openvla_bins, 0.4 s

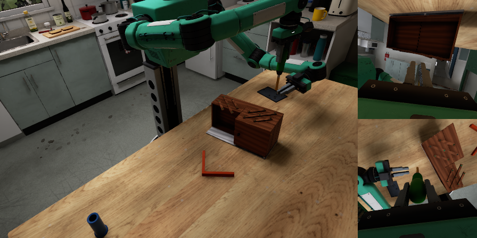R 420 -249 913, 10 78 61, -87 37 -33, 34. L 481 -125 1063, -87 50 -6, 37 55 -75, 11. Base. Camera 1544, -10 -78 -61

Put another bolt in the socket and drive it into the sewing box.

90 159 98 128 128 128 1 146 117 174 150 156 86 24 128 128 128
